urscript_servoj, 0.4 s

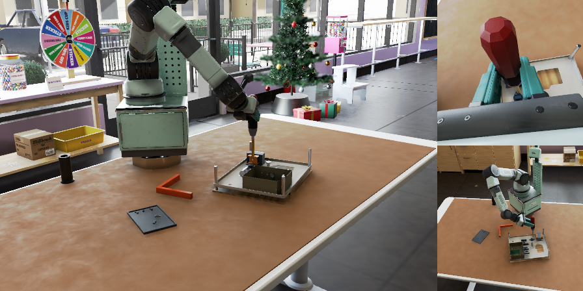R joints -8 54 43 112 28 47 49, 181 356 215, -72 42 -56, 50 87 1, 31. Camera 1654 178 572, -95 4 -30, 5 100 -2
servoj([-0.1470, 0.9342, 0.7458, 1.9466, 0.4878, 0.8194, 0.8619])
rq_move(171)

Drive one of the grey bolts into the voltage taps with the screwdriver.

servoj([-0.1649, 0.9884, 0.7297, 1.9496, 0.4894, 0.7802, 0.8411])
rq_move(255)
